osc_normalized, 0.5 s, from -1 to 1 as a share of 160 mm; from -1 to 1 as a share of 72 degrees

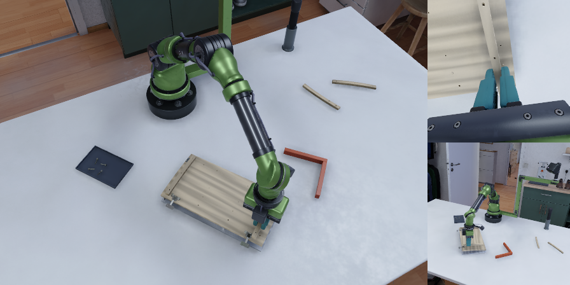R 548 24 70, 2 -3 -100, 82 58 0, 11. Camera 854 -260 967, -53 26 -81, 45 90 0

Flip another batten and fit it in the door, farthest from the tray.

[0.017, 0.078, -0.096, 0.000, 0.000, 0.000, 1.00]
